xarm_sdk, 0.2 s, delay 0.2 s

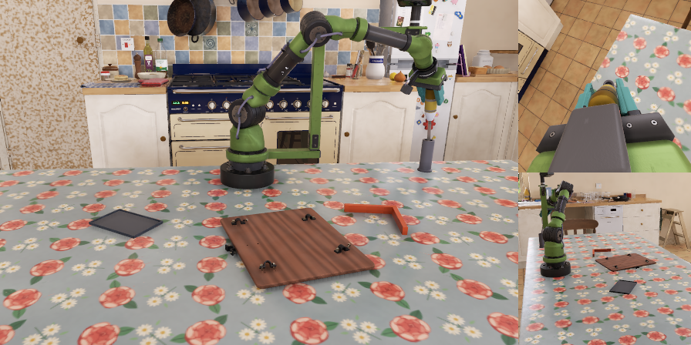R -28 589 251, -47 50 -73, 78 62 -8, 41. Camera 1259 -83 433, -95 9 -31, 9 100 1
arm.set_servo_cartesian([-27.9, 589.5, 250.5, -173.8, -42.9, 124.4])
arm.set_gripper_position(374)

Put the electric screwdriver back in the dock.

arm.set_servo_cartesian([-42.2, 600.5, 226.9, -175.5, -38.1, 125.5])
arm.set_gripper_position(282)
